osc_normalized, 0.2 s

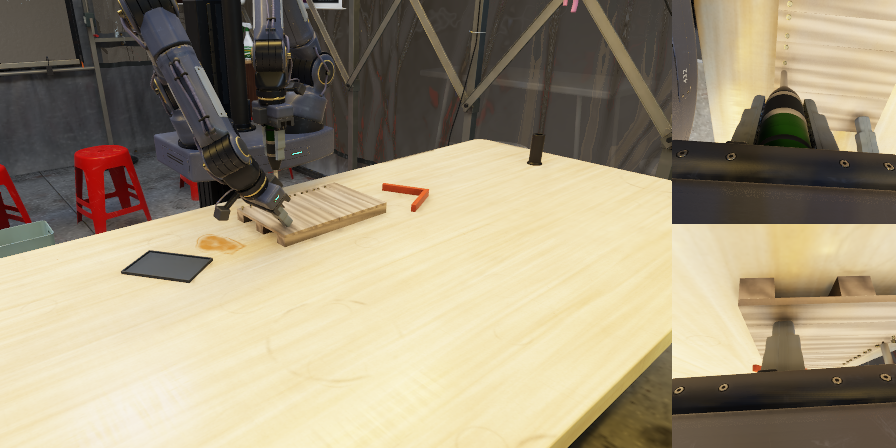R 447 -156 43, -7 61 -79, -99 -12 0, 0. L 295 -84 152, -1 0 -100, 100 3 -1, 38. Base. Camera 1322 -703 477, -72 57 -40, 62 78 0

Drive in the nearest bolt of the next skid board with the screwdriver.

[0.000, 0.000, 0.000, 0.000, 0.000, 0.000, 1.00, 0.000, 0.000, 0.000, 0.000, 0.000, 0.000, 0.50, 0.000, 0.000, 0.000]
